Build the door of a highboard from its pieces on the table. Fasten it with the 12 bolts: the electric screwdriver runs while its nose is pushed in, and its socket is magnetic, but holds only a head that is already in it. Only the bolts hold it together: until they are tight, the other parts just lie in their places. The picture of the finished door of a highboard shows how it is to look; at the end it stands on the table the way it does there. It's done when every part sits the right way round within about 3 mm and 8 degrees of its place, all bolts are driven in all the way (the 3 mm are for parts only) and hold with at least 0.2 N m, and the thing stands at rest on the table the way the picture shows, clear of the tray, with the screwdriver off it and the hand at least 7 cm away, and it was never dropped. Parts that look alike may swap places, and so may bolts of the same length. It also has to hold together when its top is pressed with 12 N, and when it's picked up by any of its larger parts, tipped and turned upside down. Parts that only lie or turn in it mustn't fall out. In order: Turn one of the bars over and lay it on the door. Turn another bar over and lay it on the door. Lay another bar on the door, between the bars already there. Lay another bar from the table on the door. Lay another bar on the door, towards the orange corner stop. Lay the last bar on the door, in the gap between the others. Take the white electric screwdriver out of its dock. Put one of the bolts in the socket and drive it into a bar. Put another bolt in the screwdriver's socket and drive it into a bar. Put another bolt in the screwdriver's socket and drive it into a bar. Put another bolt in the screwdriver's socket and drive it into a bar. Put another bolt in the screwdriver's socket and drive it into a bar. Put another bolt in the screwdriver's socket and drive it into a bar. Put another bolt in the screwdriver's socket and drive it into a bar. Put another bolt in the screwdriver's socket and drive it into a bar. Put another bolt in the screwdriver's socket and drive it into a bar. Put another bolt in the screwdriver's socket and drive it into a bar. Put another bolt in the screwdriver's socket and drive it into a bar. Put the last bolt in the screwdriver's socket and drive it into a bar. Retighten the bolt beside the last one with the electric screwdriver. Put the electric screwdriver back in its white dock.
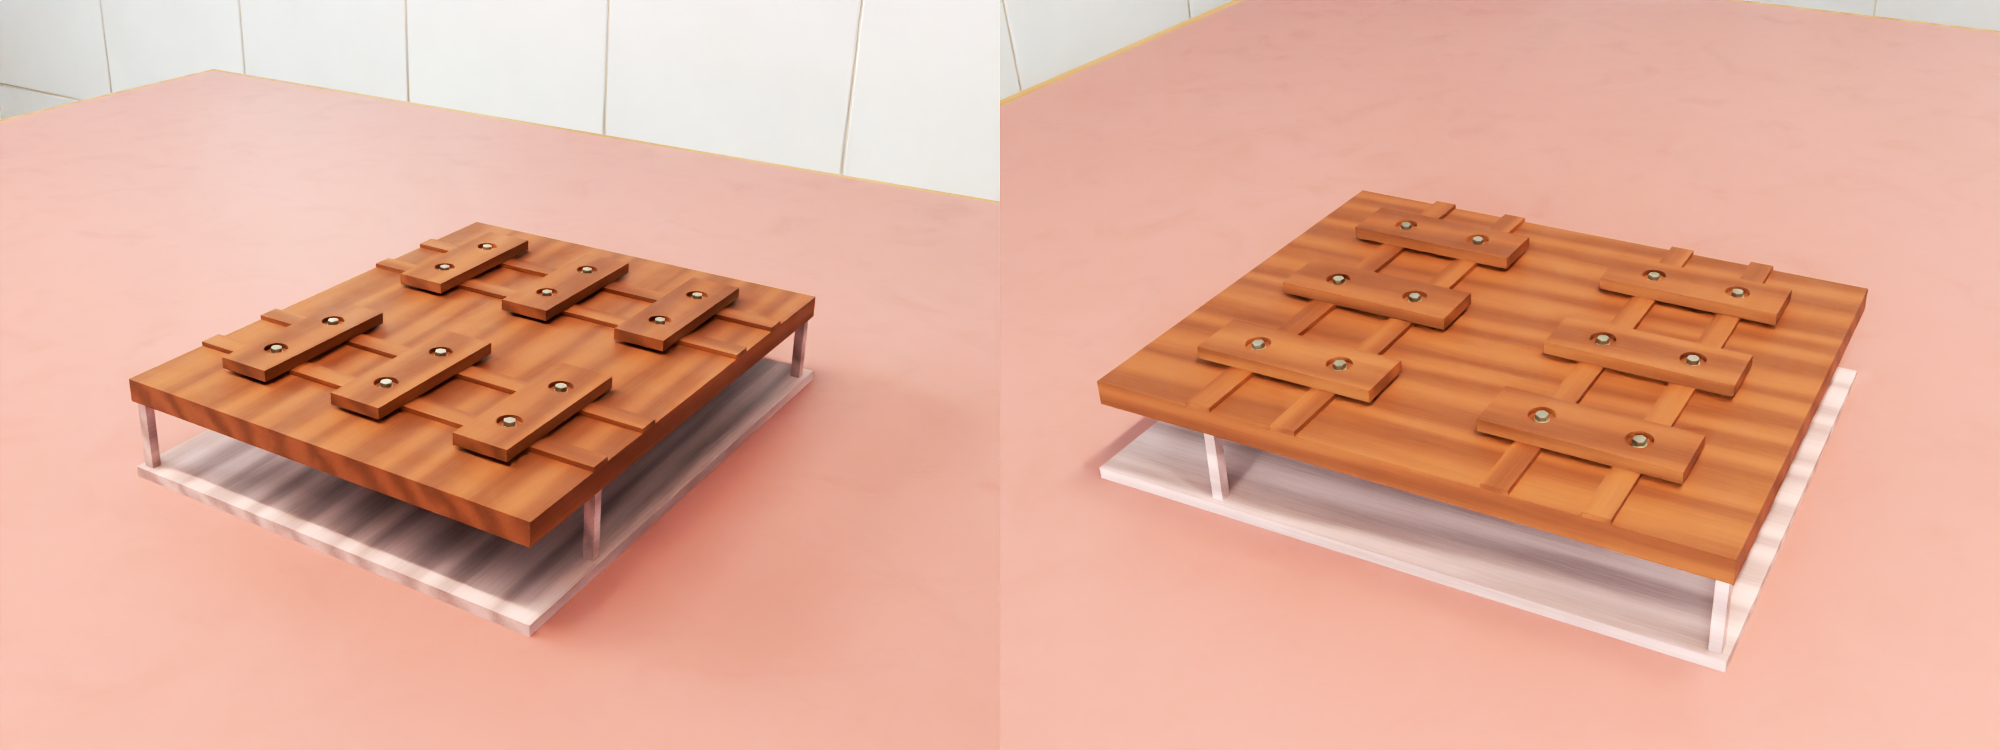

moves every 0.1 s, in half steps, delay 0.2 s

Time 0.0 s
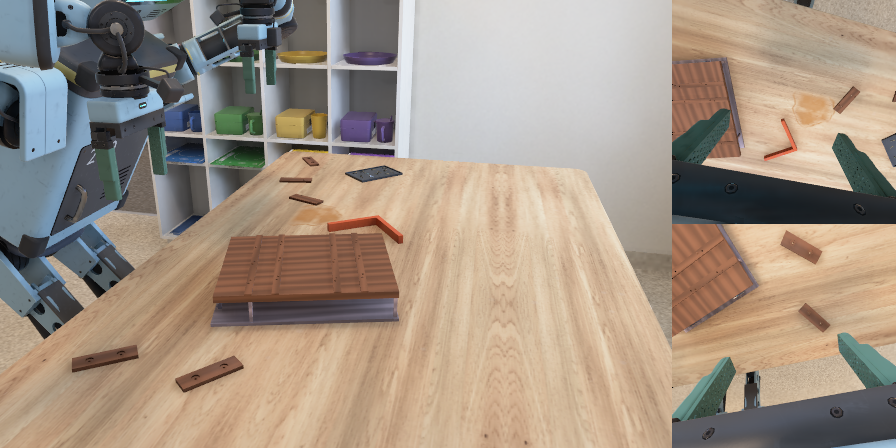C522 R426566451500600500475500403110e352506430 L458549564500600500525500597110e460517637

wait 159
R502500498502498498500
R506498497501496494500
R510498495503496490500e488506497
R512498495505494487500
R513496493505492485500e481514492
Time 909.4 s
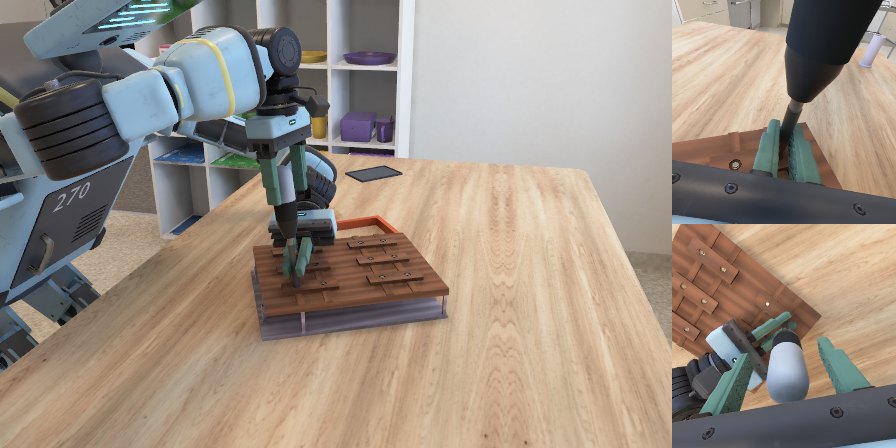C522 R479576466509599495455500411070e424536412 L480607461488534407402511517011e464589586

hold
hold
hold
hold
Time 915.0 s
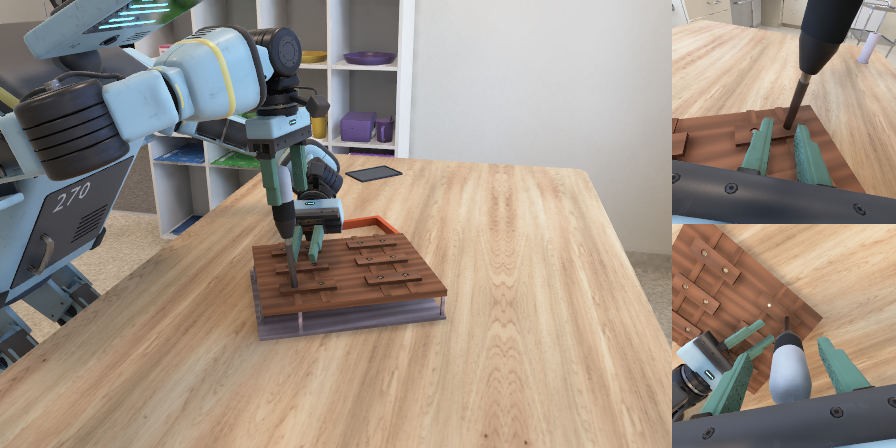C522 R479576466509599495455500411070e424536412 L483606473488534407402511517024e462589596

hold
hold
hold
hold
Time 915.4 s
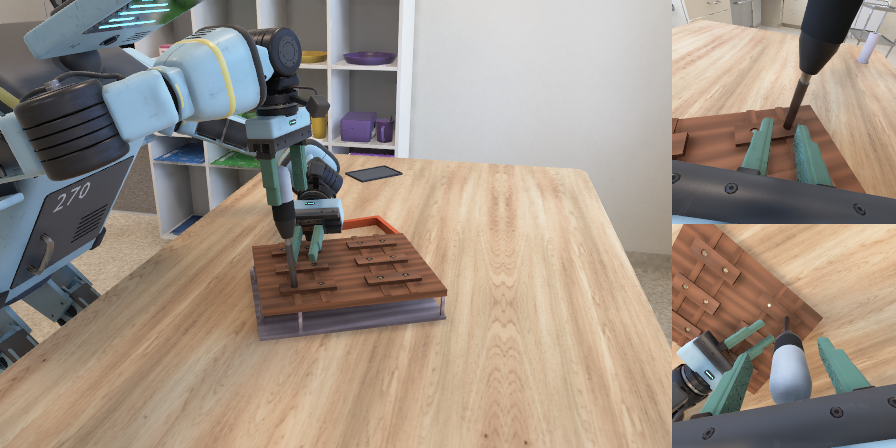C522 R479576466509599495455500411070e424536412 L483606473488534407402511517024e462589596

hold
hold
hold
hold
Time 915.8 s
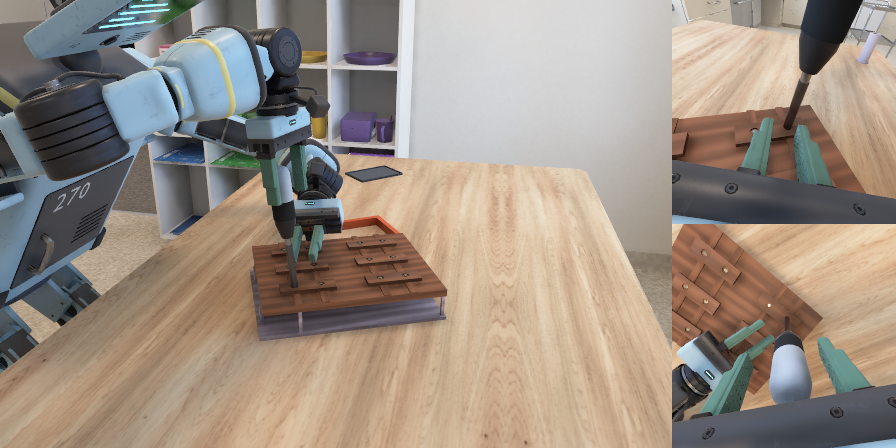C522 R479576466509599495455500411070e424536412 L483606473488534407402511517024e462589596

R498500500500506500496
R498500500500514500500
R496500500502530498500e496492496
R494500501506548495500
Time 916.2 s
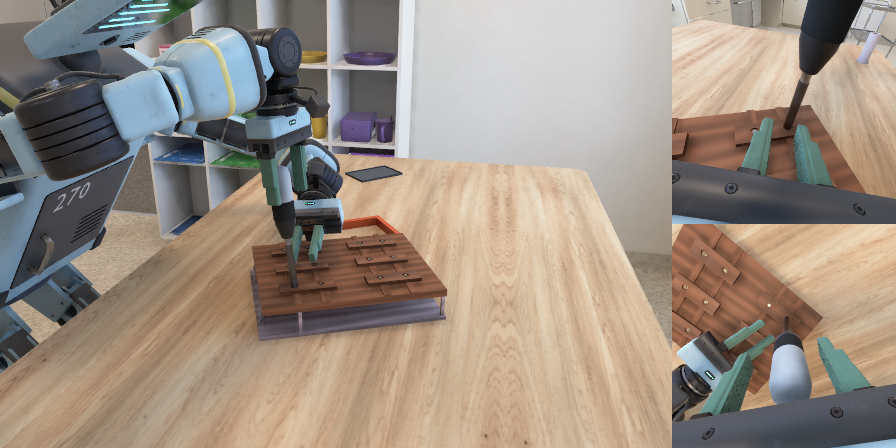C522 R479576466509599495452500412066e424536412 L483606473488534407402511517024e462589596

R494500501506560495500
R494502499506568497500
R494500501508568495500
R492500501508564495500e491490495
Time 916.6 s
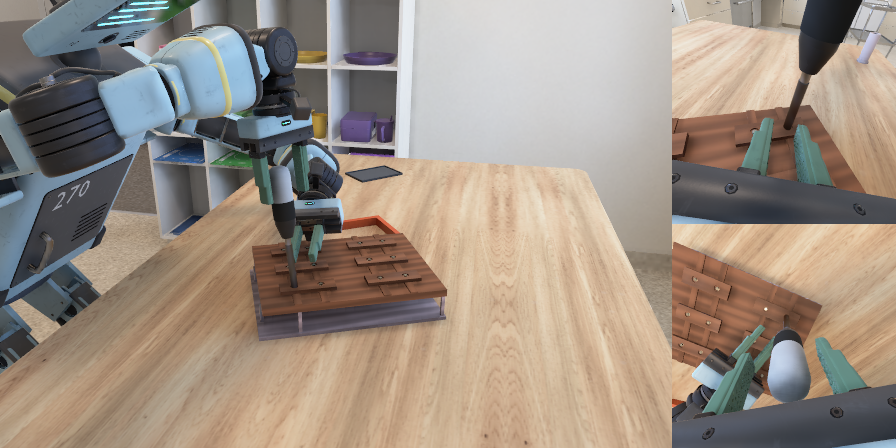C522 R478576466509599495423504437066e423535411 L483606472488534407402511517024e462589596

R494502501506550497500
R496504500502530498500
R500508500502514498490
R502514498
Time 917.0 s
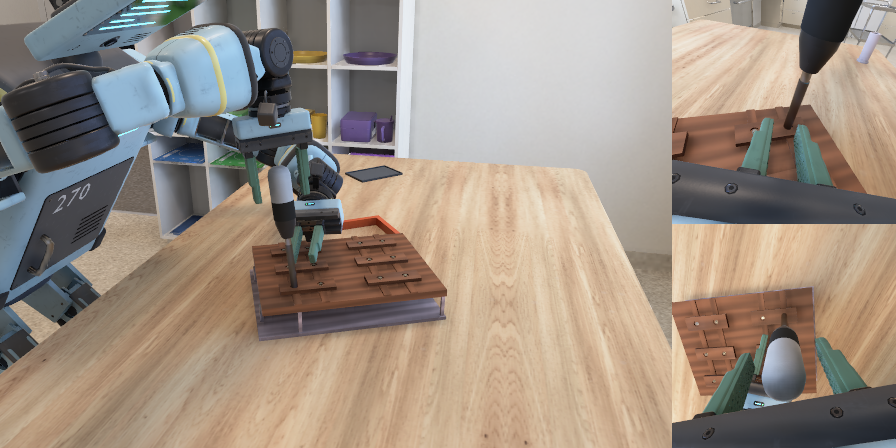C522 R476576466510599495404508475066e422533410 L483606473488534407402511517024e463590596

R502516498
R502516500
R502512500500500500460
R500506500500500500460
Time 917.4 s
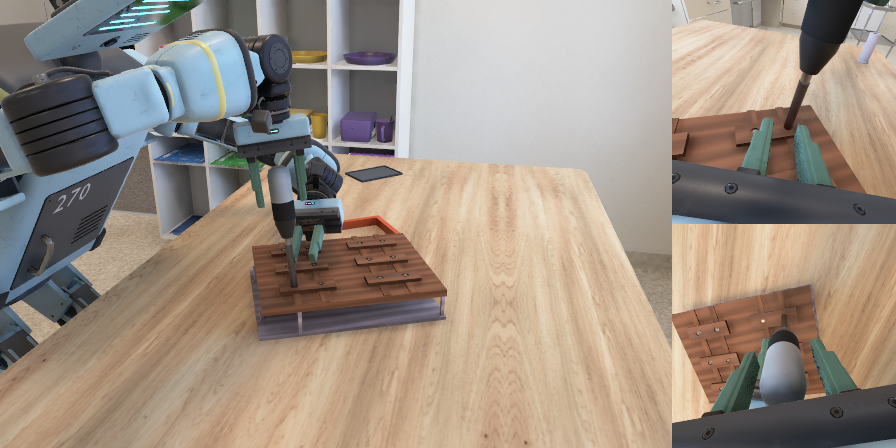C522 R477579466510599495403509478056e422535410 L483606473488534407402511517024e462590596

R500502500500500500460
R500500500500500500490
R500500500500500500490
R500500500500500500490
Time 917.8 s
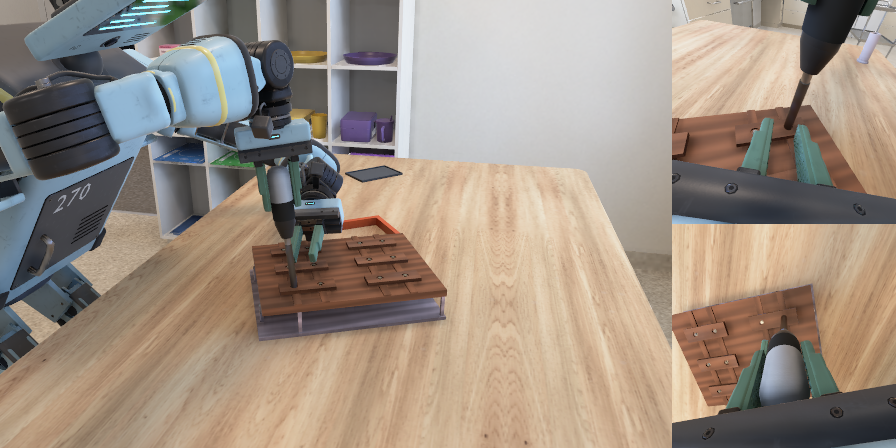C522 R477580466510599495403509478037e422535410 L483606473488534407402511517024e462590596

R500500500500500500490
hold
hold
hold
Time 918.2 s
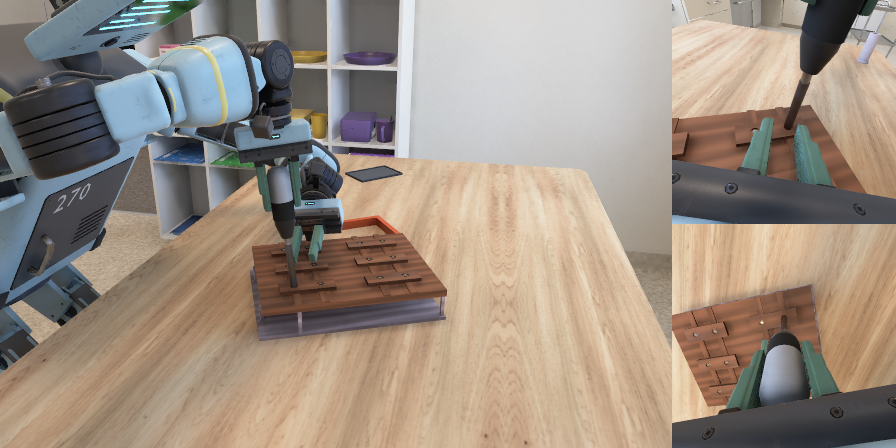C522 R477580466510599495403509478037e422535410 L483606473488534407402511517024e462590596

hold
hold
hold
hold
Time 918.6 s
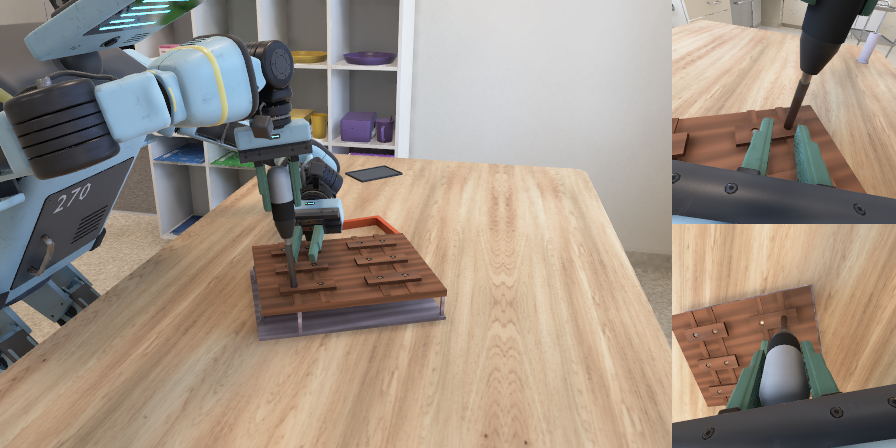C522 R477580466510599495403509478037e422535410 L483606473488534407402511517024e462590596

hold
hold
hold
hold
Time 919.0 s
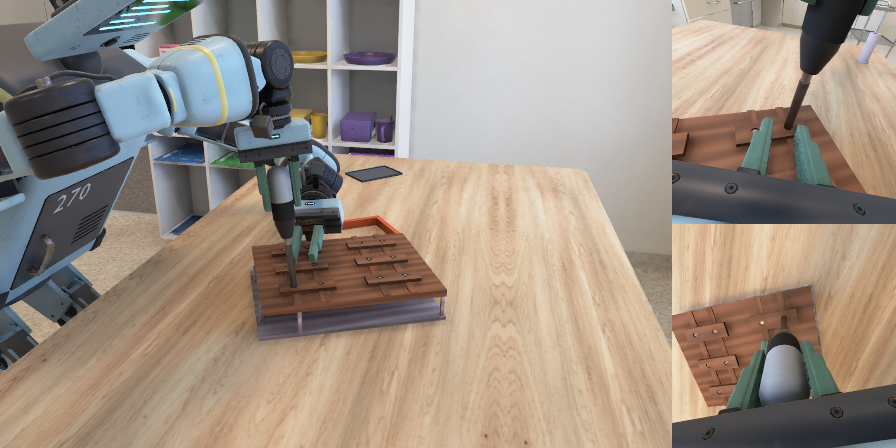C522 R477580466510599495403509478037e422535410 L483606473488534407402511517024e462590596

hold
hold
hold
hold
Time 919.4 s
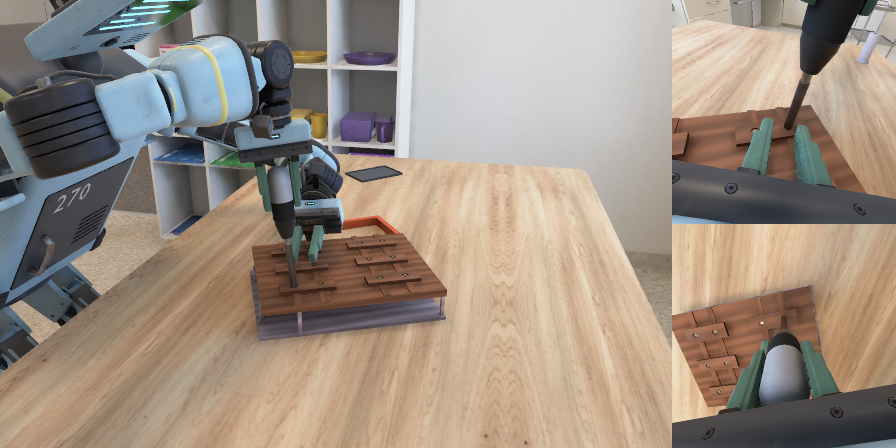C522 R477580466510599494403509478037e422535410 L483606473488534407402511517024e462590596

hold
hold
hold
hold
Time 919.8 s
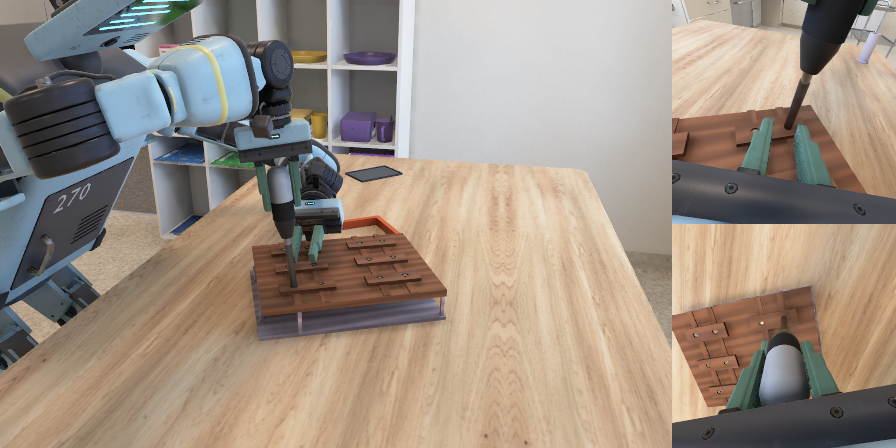C522 R477580466510599494403509478037e422535410 L483606473488534407402511517024e462590596

hold
hold
hold
hold
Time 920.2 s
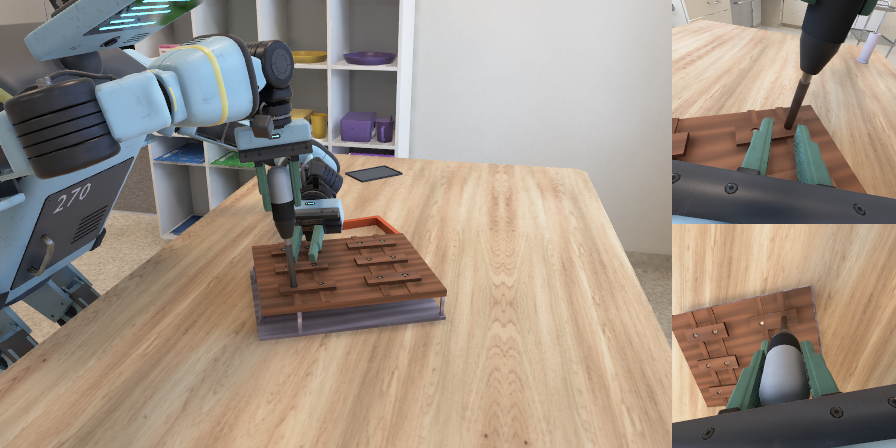C522 R477580466510599494403509478037e422535410 L483606473488534407402511517024e462590596

hold
hold
hold
hold
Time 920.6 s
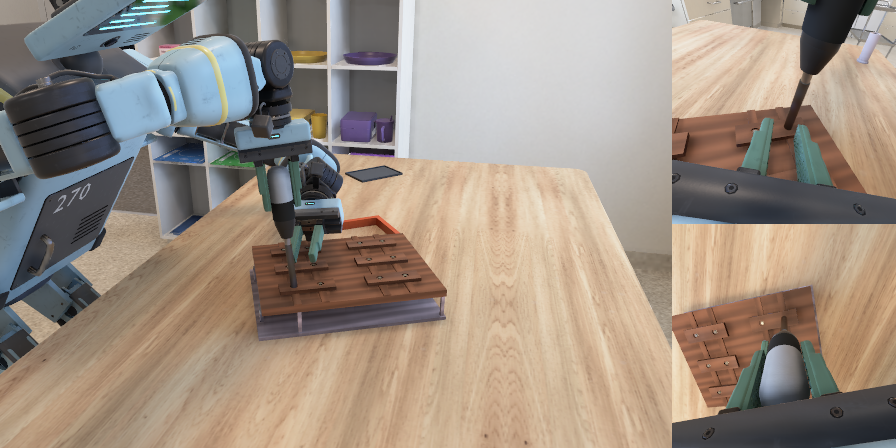C522 R477580465510599494403508478037e422535410 L483606473488534407402511517024e462590596

hold
hold
hold
hold
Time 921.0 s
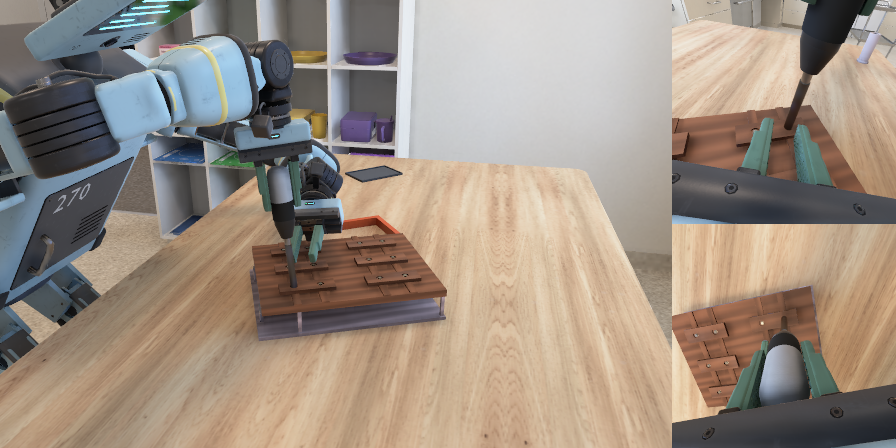C522 R477580465510599494403509478037e422535410 L483606473488534407402511517024e462590596

L500500500502500502476
L498504500508498501500
L498508500514496503500
L498514502525492506500
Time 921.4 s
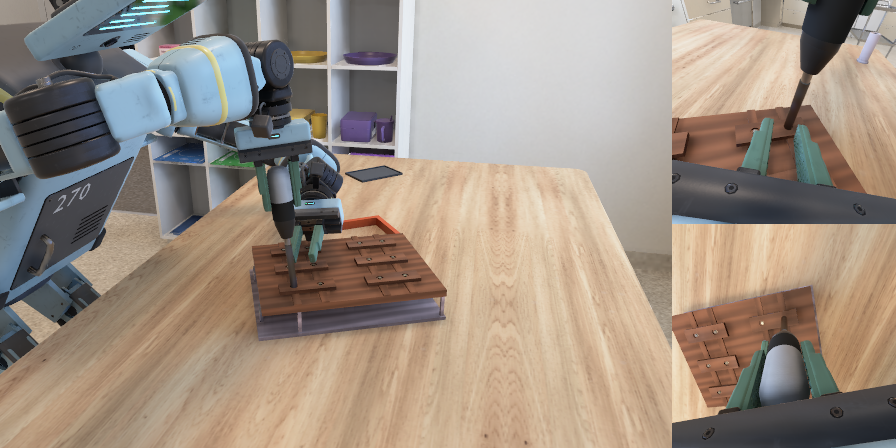C522 R477580465510599494403509478037e422535410 L483606473488535407402510517015e463588596

L498520504535490508500
L500520504535490506500e520434480
L500520504529492505500
L500518504518494502500
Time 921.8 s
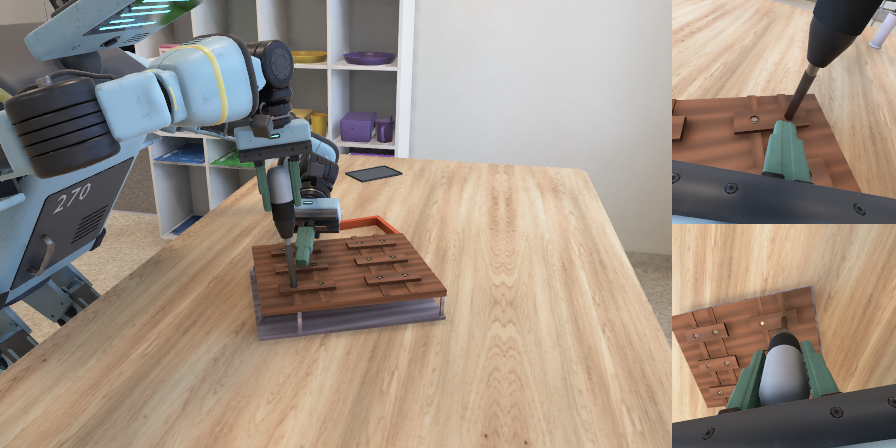C522 R477580465510599494403509478037e422535410 L483610473491553416401502512000e467576593

L498518502508496501500
L500514500
R500502502 L500510500
L500508500
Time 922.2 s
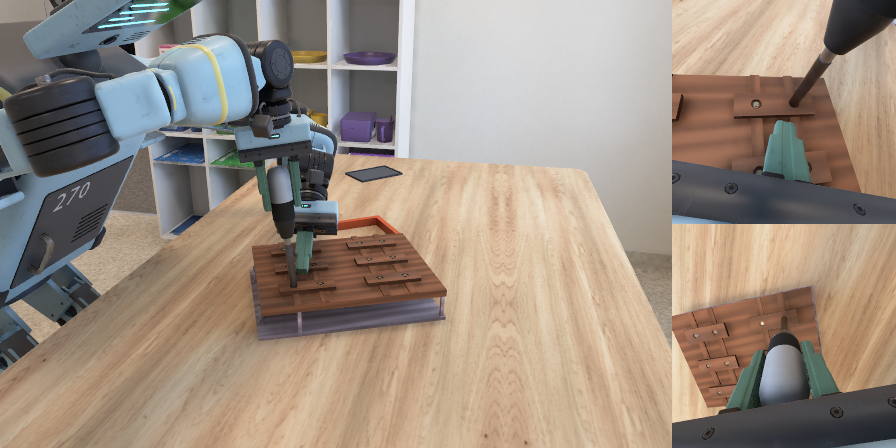C522 R477580465510599494403509478037e422535410 L483614474494562422400499508000e468573591

L500510500
L500512500
L500518502
L500526502
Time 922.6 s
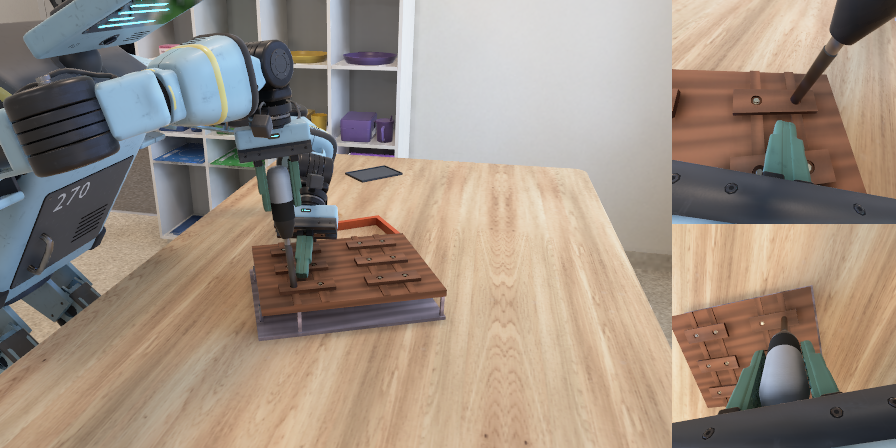C522 R477580466510599494403509478037e422535410 L483615473494562422400500508000e468574591

L500532502
L500540502
L500546504
L496552504
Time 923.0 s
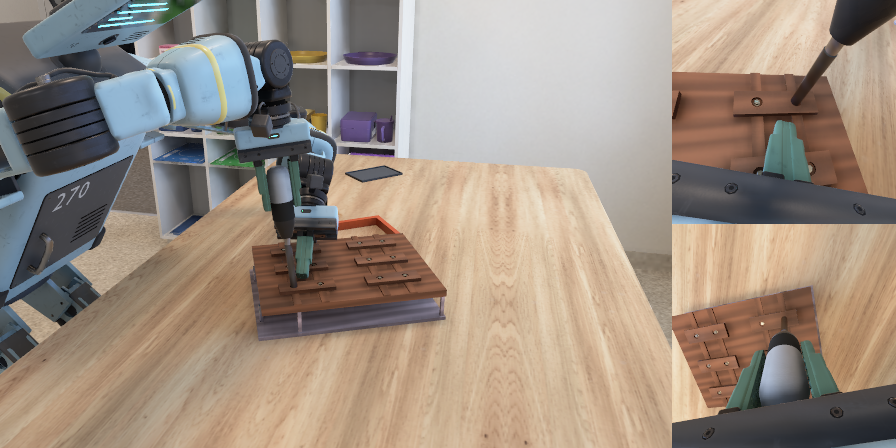C522 R477580466511599493403509478037e422535410 L483615473494560420400501508000e468576592

L496558504
hold
L497560506
hold
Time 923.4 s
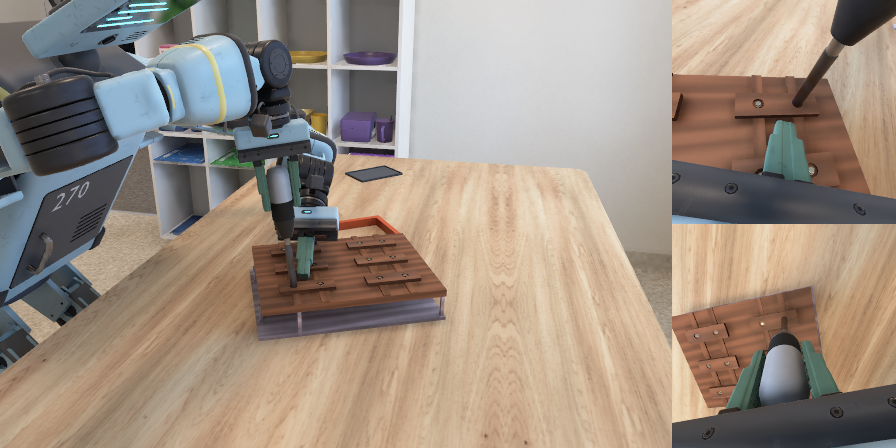C522 R477580466511599493403509479037e422535410 L483615473495558419400502507000e467577592

hold
hold
hold
hold
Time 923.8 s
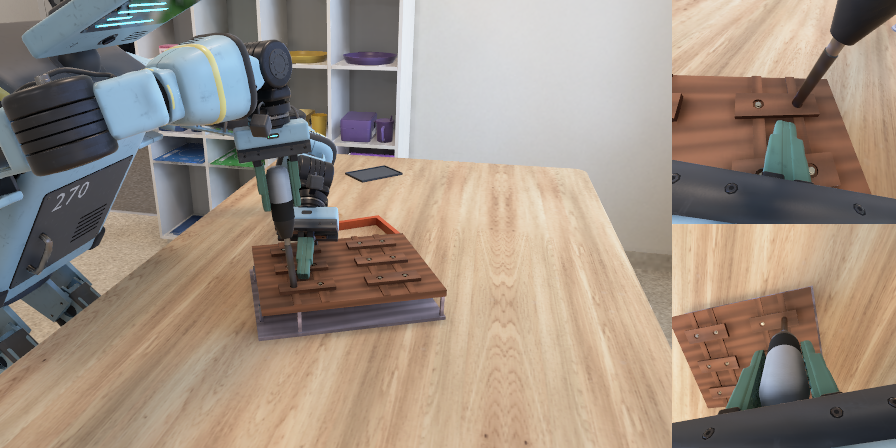C522 R477580466511599493403509478037e423535410 L483615473495557418400502507000e467577592

hold
hold
hold
hold
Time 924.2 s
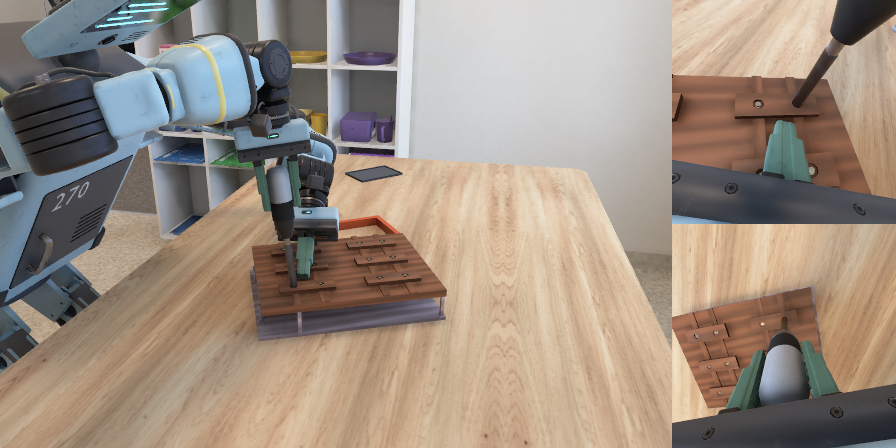C522 R477580465511599493403509479037e422535410 L483615473495557418400502507000e467577592

hold
hold
hold
hold
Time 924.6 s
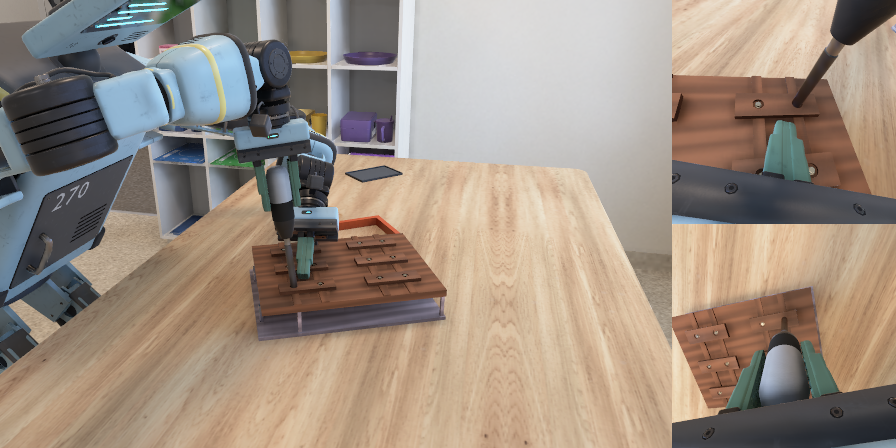C522 R477580465511599493403509479037e422535410 L483615473495557418400502507000e467577592

hold
hold
hold
hold
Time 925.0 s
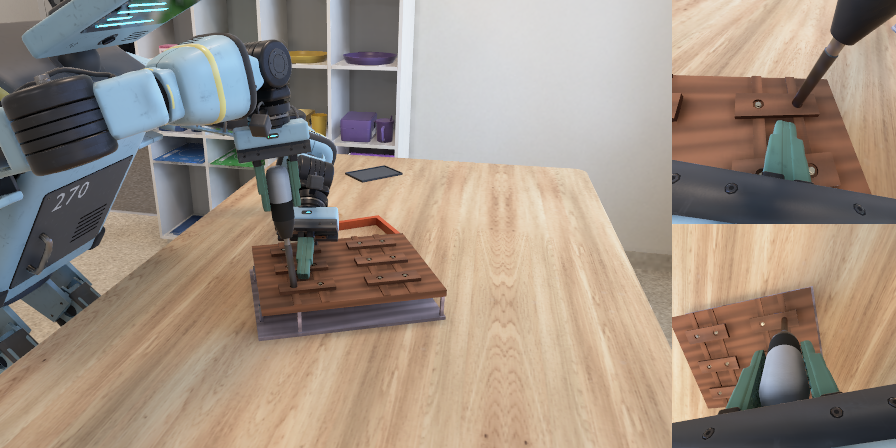C522 R477580465511599493403509479036e423535410 L483615473495557418400502507000e467577592

hold
hold
hold
hold
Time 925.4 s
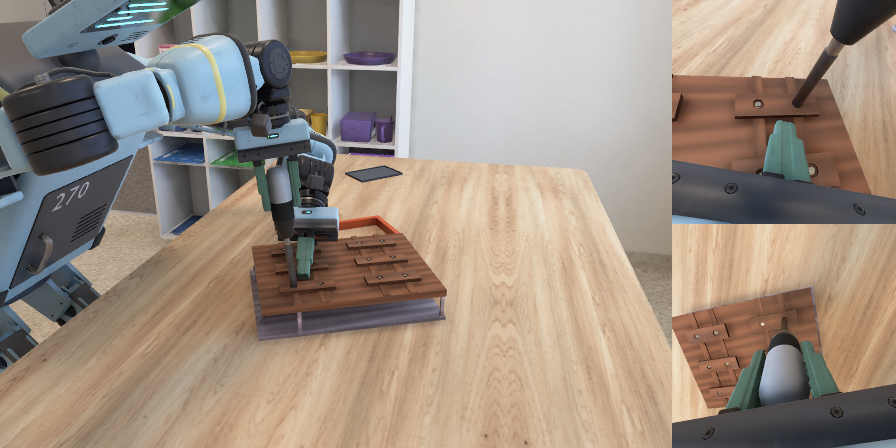C522 R477580465511599493403509479037e422535410 L483615473495557418400502507000e467577592

hold
hold
hold
hold
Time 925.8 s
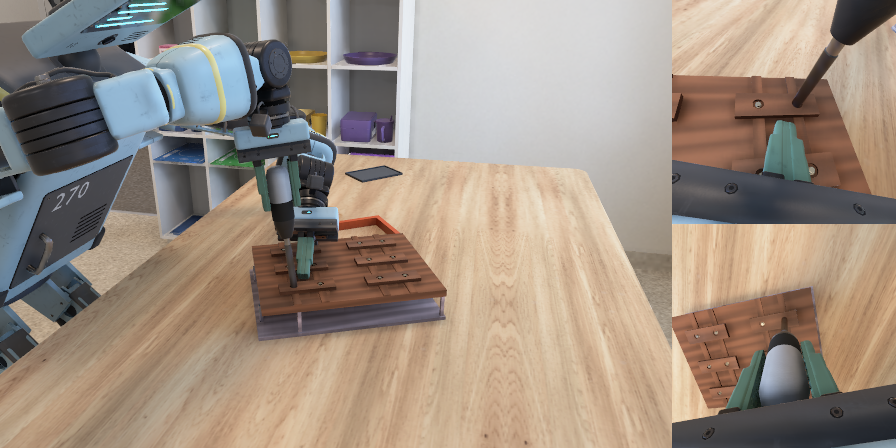C522 R477580465511599493403509479037e422535410 L483615473495557418400502507000e467577592

hold
hold
hold
hold
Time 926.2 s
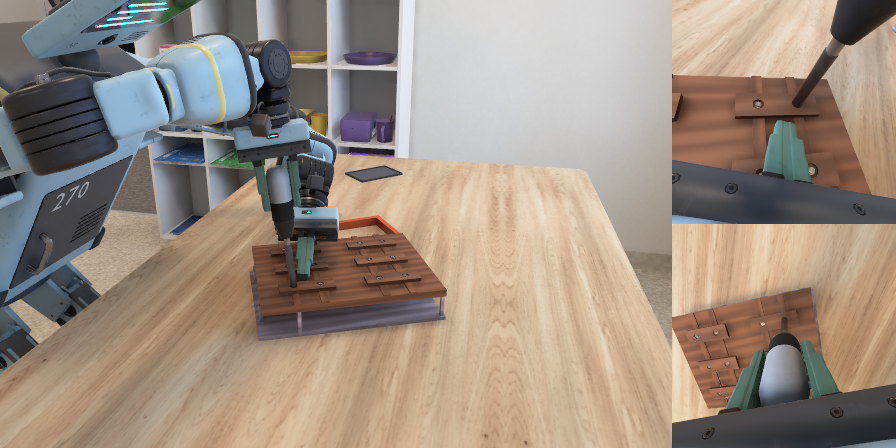C522 R477580465511599493403509479037e422535410 L483615473495557418400502507000e467577592

hold
R504502504504500504500
R508502503505500506500
R510500503
